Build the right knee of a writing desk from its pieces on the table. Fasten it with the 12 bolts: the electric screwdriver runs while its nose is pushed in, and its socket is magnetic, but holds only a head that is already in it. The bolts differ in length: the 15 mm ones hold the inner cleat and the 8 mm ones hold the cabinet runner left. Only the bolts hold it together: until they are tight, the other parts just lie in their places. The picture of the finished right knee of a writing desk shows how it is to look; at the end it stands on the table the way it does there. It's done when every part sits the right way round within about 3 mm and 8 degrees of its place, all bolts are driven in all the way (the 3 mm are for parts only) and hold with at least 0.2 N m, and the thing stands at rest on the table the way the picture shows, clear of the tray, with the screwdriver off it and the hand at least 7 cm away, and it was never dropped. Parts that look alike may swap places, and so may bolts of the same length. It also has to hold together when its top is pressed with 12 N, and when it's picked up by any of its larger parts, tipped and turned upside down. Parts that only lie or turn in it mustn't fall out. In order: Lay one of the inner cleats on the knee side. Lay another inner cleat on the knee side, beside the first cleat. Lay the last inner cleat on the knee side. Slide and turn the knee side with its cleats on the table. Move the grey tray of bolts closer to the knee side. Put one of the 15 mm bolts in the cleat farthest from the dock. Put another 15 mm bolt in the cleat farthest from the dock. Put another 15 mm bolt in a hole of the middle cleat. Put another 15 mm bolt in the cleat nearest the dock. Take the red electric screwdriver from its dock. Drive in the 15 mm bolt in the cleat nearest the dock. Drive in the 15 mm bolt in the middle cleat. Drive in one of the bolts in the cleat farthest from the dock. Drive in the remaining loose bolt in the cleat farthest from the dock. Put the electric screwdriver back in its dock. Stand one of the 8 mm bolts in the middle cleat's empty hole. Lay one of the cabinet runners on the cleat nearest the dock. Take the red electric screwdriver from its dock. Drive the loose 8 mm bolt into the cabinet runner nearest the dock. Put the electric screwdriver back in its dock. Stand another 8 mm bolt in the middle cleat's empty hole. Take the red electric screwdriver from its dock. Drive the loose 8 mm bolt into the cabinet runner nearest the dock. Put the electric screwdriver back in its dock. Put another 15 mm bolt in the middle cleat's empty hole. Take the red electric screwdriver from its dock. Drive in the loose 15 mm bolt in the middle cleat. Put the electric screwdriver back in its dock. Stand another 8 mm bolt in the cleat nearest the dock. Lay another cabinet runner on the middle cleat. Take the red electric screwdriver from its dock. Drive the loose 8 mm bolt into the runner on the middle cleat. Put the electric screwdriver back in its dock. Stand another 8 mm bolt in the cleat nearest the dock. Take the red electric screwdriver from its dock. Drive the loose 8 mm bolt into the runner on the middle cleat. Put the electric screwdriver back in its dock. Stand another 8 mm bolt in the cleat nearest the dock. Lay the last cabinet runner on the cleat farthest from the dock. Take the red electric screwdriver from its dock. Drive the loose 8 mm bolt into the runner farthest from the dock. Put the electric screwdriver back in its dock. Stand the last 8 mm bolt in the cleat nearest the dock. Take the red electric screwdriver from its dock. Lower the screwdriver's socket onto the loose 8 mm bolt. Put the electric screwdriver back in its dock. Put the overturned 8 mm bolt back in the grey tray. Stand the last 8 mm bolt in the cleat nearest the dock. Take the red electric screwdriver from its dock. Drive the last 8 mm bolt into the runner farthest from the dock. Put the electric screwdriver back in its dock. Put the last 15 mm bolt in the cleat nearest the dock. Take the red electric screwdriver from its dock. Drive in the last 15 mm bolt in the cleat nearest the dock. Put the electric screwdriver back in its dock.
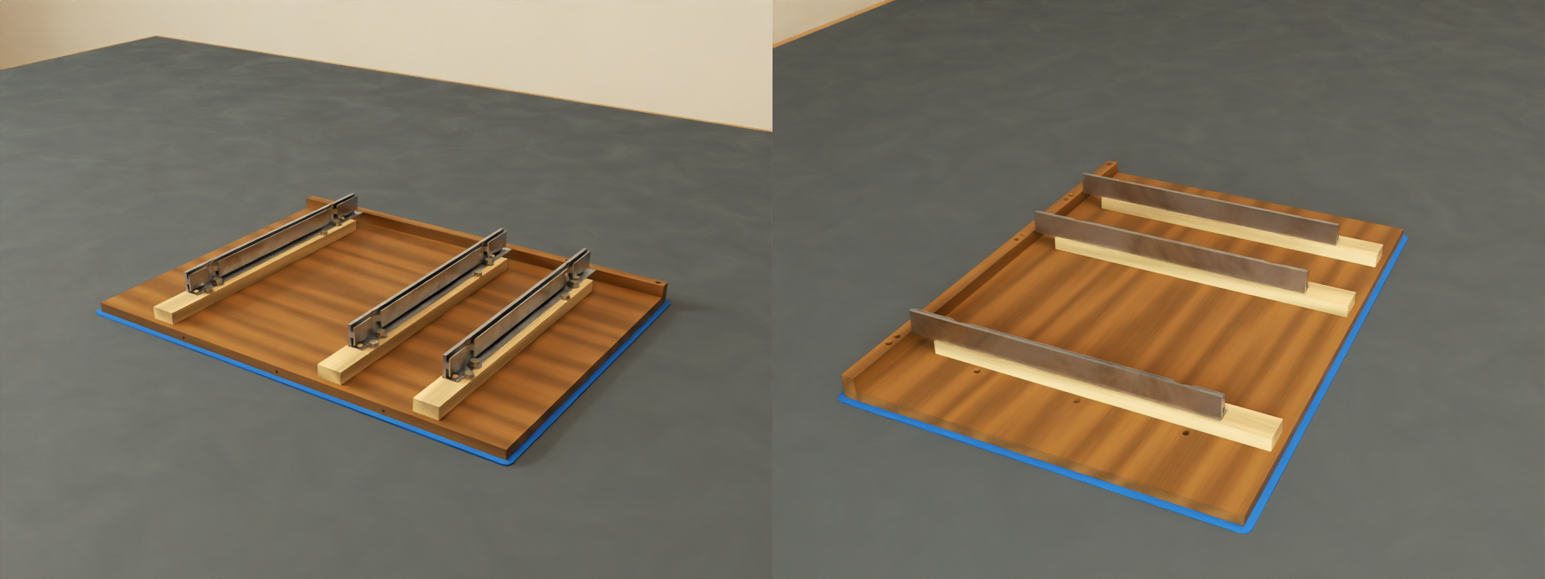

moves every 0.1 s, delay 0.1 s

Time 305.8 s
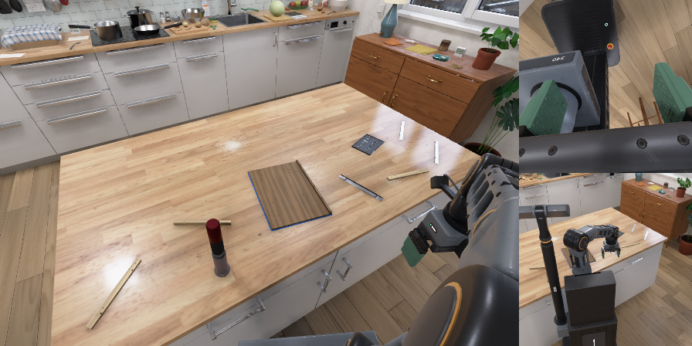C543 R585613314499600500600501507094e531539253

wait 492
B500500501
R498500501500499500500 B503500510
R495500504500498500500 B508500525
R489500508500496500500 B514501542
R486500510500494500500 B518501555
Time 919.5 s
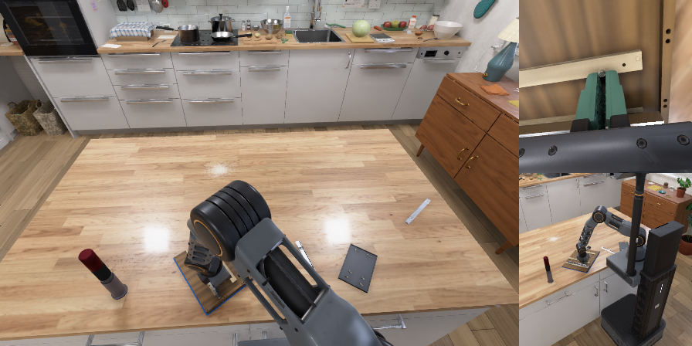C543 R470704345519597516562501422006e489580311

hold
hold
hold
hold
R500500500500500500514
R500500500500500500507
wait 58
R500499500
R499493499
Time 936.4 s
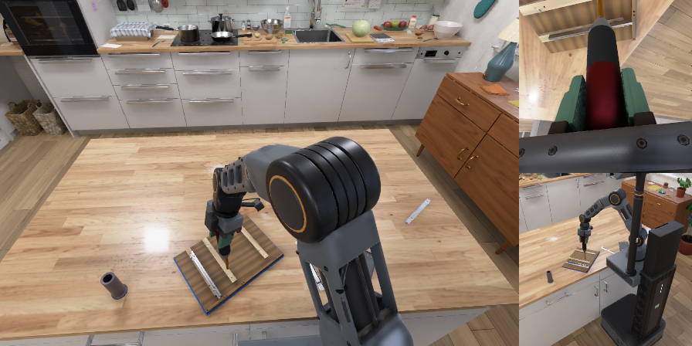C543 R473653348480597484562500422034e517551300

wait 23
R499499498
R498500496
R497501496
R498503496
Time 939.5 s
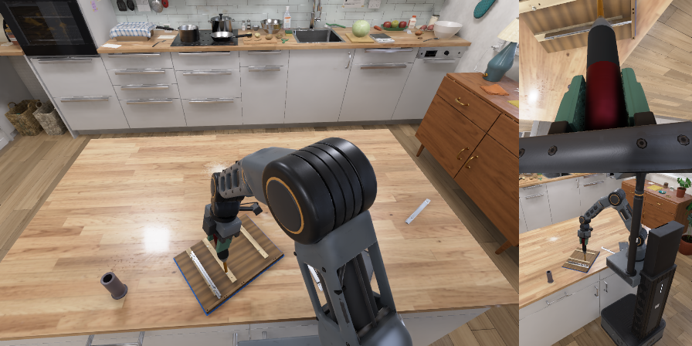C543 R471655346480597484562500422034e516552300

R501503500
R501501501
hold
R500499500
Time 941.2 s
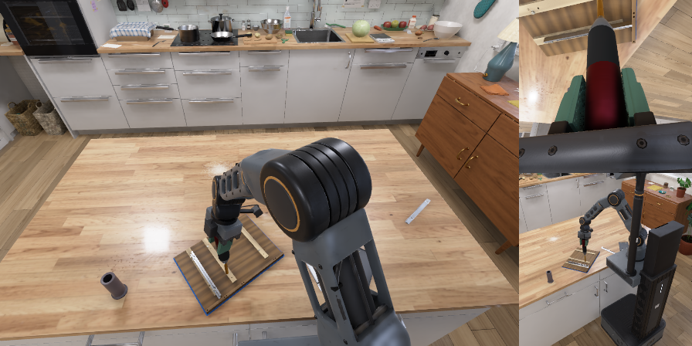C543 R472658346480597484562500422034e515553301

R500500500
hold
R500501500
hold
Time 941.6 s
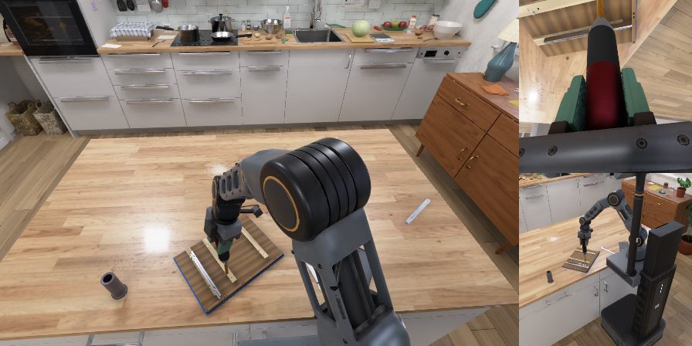C543 R472658347480597484562500422034e515553302

hold
R500502500
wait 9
R499501500
R499501499
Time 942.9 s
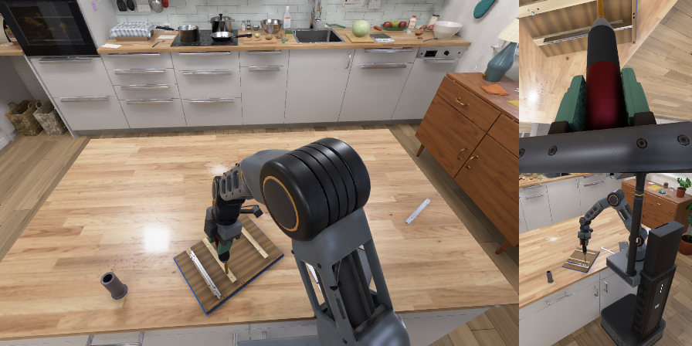C543 R472658347480597484562500422034e515553302

hold
R500500499
hold
R500501500
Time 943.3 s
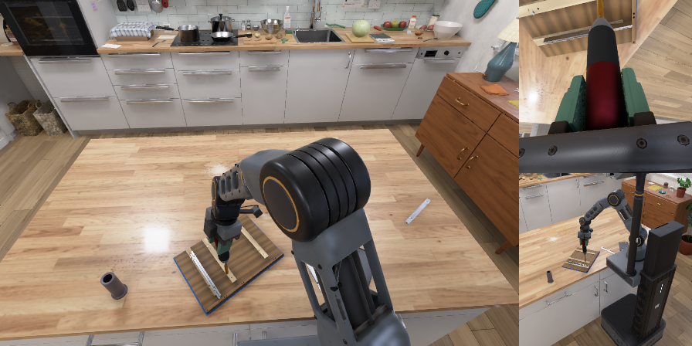C543 R471658346480597485562500422034e515553301

R500501501
R499501501
hold
R498499500
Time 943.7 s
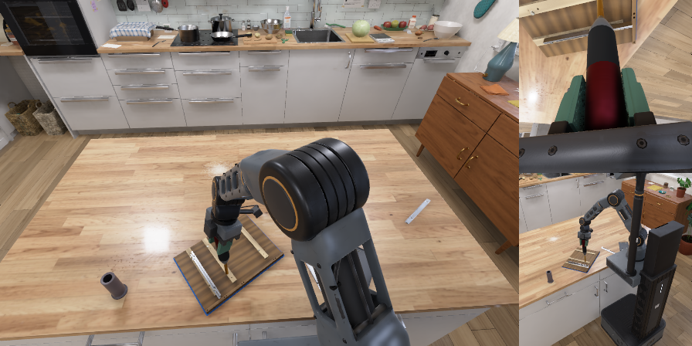C543 R471658347480597484562500422034e515553302

hold
R500498499
hold
R501499500
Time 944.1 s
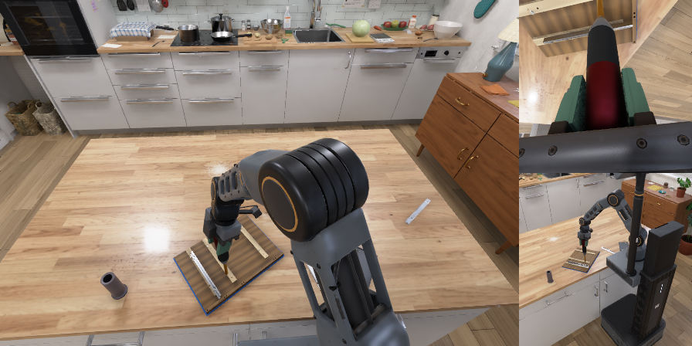C543 R471658346480597484562500422034e515553302

hold
hold
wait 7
R500498500
R500494500
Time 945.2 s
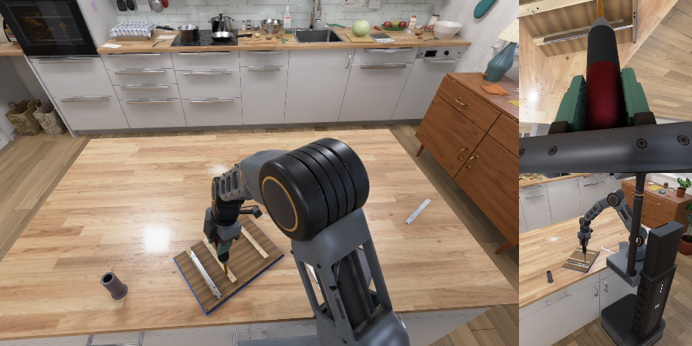C543 R471658346480597484562500422034e515553302

R500488500
R499482501
R496479502
R484485507
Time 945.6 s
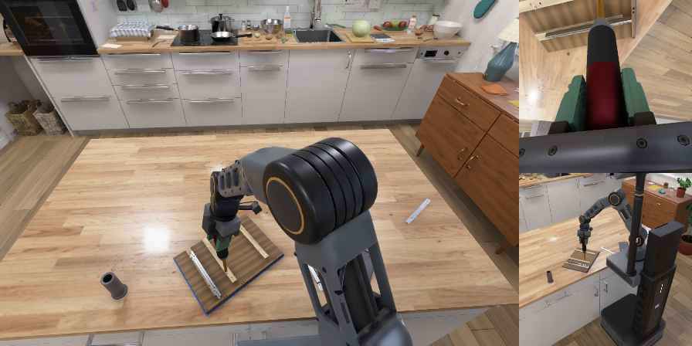C543 R471654347480597484562500422034e516552300

R471493512
R461498516
R456498517
R456499517
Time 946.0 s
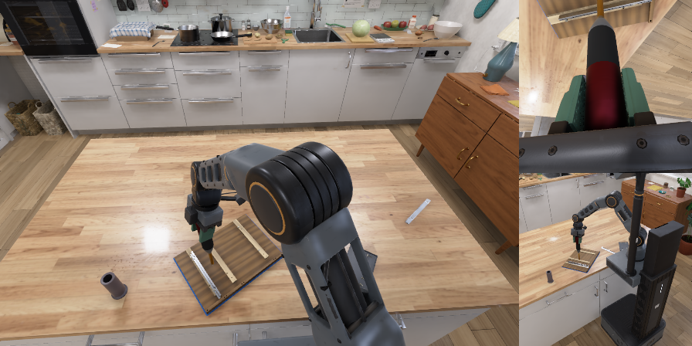C543 R460650351480597484562500422034e511555302

R458501517
R470505513
R485509507
R495508503
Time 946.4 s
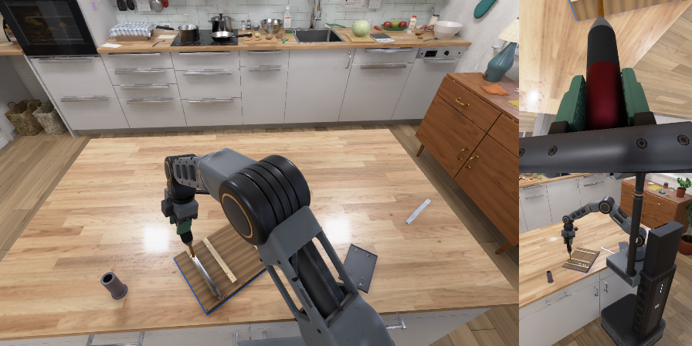C543 R442652358480597484562500422034e502565308

R500505501
R501503500
hold
hold
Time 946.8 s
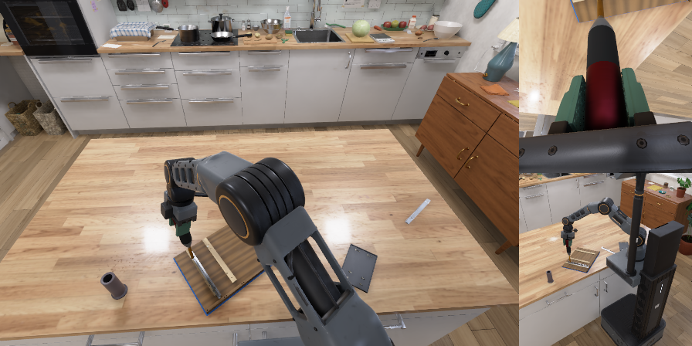C543 R441655358480597484562500422034e500567309

hold
hold
hold
hold
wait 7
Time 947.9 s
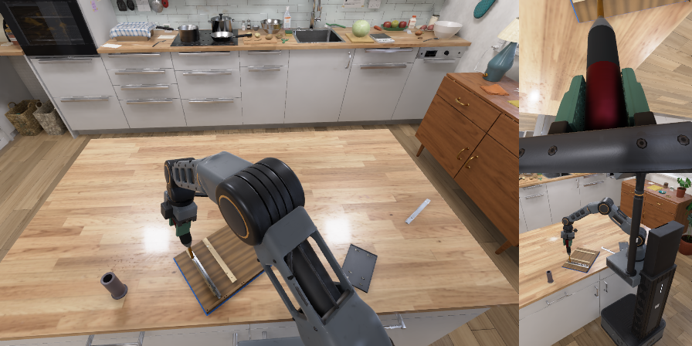C543 R441655359480597484562500422034e500567309

hold
hold
hold
hold
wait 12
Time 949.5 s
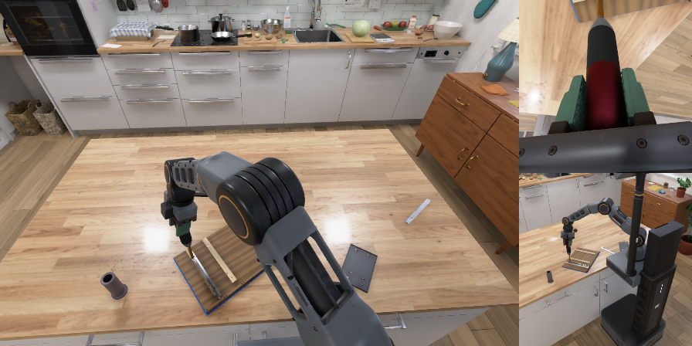C543 R441655359480597484562500422034e500567309

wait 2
R501499500
hold
R501500500
R501501500
R501501501
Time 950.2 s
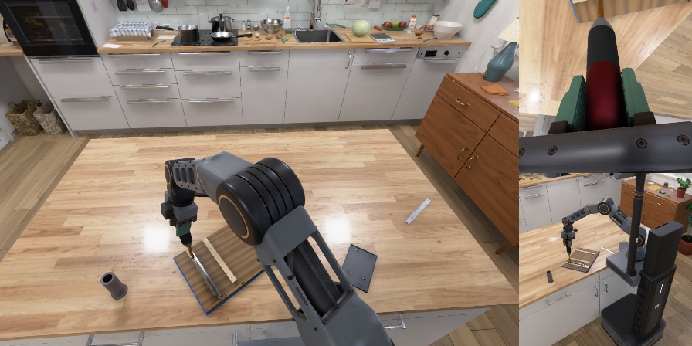C543 R442655359480597484562500422034e500567309

R501501501
hold
R500500500
hold
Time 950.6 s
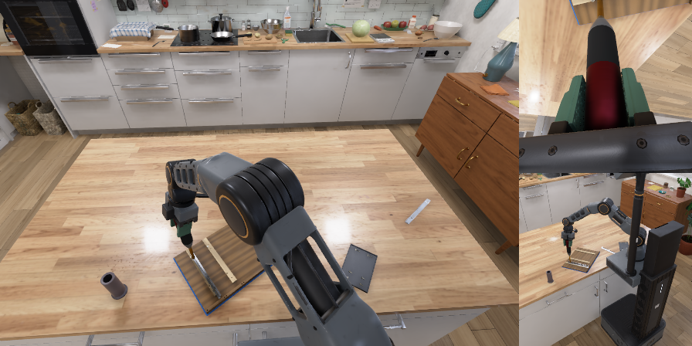C543 R442656359480597484562500422034e500568310

R500500500
hold
R501500500
hold
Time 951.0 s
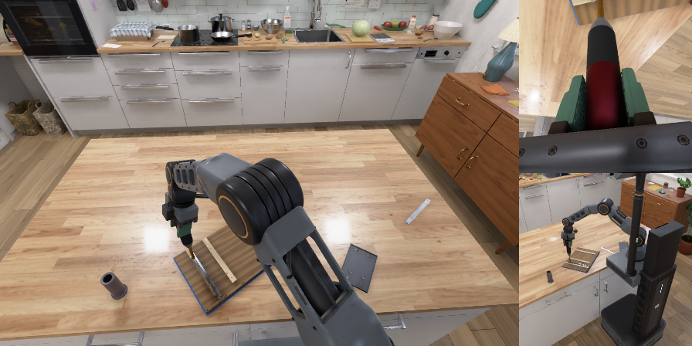C543 R442657359480597484562500422034e500568310

R500499500
R499499500
hold
R500500500
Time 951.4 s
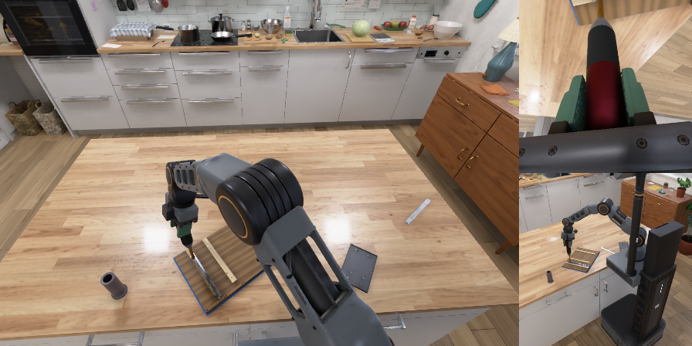C543 R442657359480597484562500422034e500568310

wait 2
R500499500
hold
R501499500
hold
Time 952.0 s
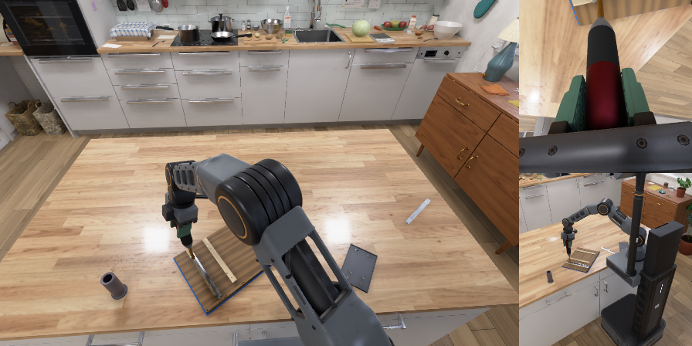C543 R441657359480597484562500422034e500569310

R501500500
hold
hold
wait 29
R501501500
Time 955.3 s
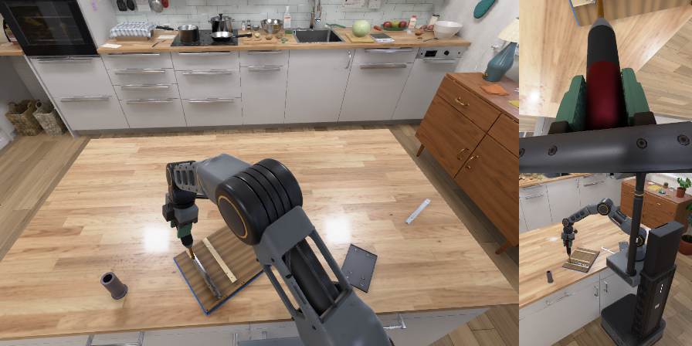C543 R442658359480597484562500422034e500568310

R500502500
hold
R500503500
R500503499
